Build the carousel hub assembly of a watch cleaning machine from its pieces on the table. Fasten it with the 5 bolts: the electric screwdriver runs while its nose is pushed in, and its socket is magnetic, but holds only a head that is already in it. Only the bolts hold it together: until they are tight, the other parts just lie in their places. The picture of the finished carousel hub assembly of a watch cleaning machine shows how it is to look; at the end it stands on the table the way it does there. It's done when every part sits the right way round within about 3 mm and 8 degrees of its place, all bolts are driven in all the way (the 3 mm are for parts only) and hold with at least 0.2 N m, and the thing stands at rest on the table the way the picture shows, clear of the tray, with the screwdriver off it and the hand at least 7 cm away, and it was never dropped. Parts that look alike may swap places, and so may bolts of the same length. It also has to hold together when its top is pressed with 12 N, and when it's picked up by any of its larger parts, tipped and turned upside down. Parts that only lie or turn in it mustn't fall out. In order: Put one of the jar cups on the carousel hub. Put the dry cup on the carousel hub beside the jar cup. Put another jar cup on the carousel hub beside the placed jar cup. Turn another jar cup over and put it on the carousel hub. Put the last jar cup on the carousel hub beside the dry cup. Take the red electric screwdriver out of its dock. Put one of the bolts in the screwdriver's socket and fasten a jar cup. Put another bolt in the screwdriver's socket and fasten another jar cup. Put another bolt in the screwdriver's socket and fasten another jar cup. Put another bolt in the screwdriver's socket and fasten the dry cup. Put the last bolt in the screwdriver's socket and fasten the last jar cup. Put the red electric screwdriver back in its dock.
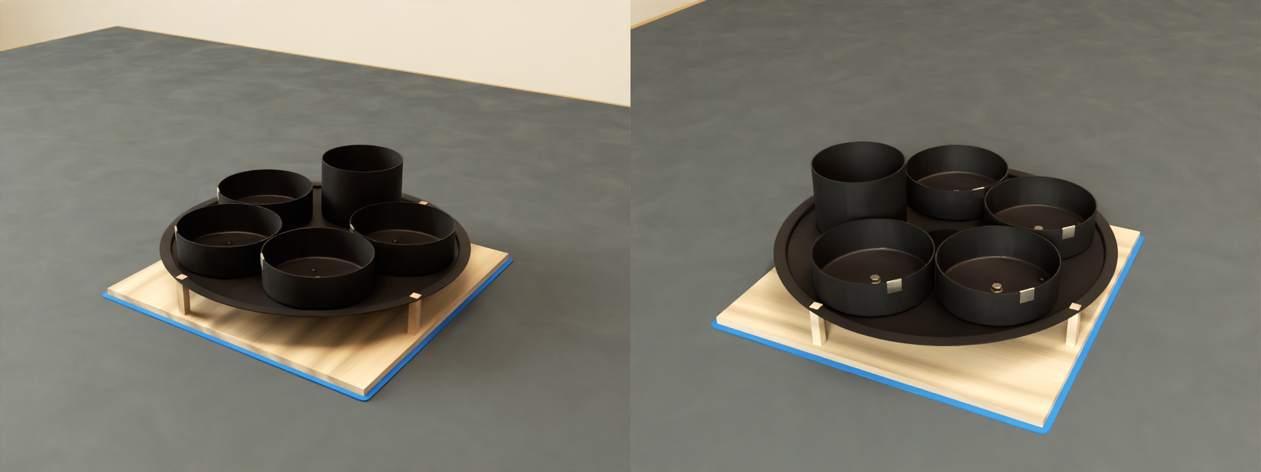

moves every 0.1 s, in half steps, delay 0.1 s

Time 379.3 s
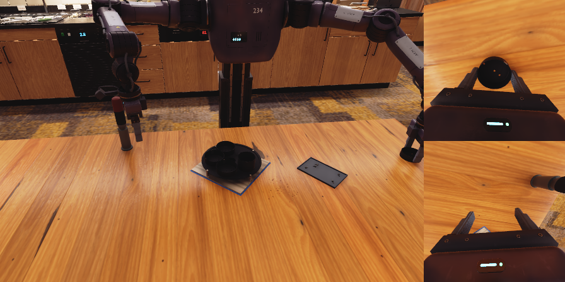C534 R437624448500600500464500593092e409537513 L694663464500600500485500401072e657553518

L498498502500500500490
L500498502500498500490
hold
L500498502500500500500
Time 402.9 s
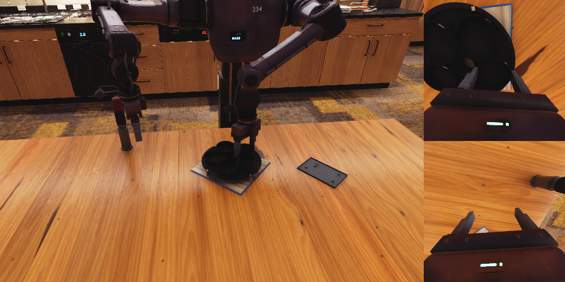C534 R437624448500600500464500593092e409536513 L531655461500600499573500568072e590541476

hold
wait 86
L500508502
L500508500
L498506500
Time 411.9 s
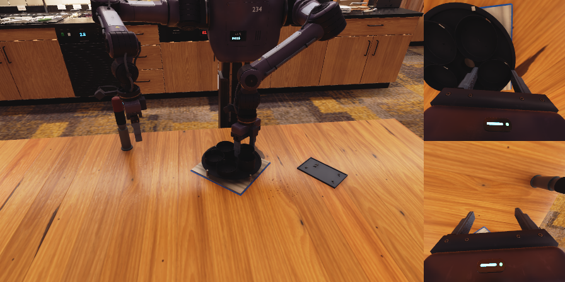C534 R437624448500600500464500593092e409536513 L531655461500600499573500568072e590541476

L498506498
hold
hold
hold
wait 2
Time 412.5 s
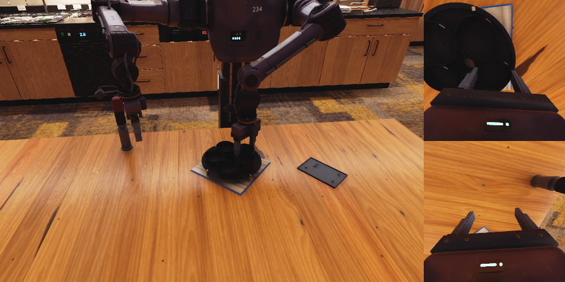C534 R437624448500600500464500593092e409536513 L531655461500600500573500568072e590542476

hold
hold
hold
hold
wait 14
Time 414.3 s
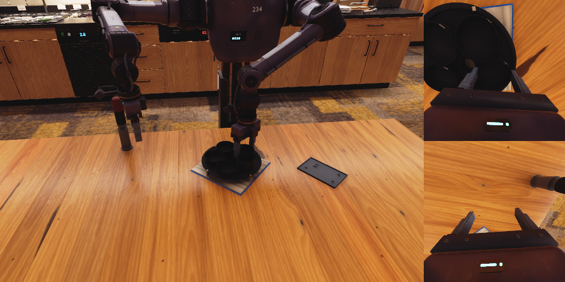C534 R436624448500600500464500593092e409537513 L531655461500600500573500568072e590542476

hold
hold
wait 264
R502498502500500500503
R507498503500496500500 L502504502
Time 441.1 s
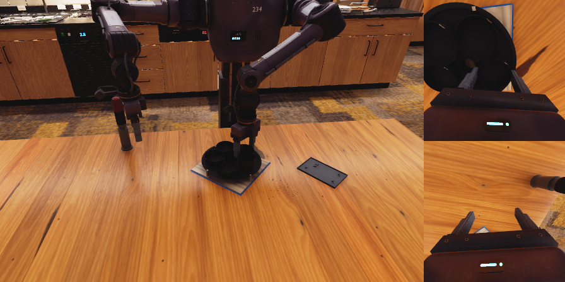C534 R436624448500600500464500593092e409537513 L531655461500600500573500568072e590542476

R513494504500488500492 L505506503
R533486507500472500500 L505506505
R558476509500452500481 L505506505500500500514
R575468513500438500500 L505504505500500500510
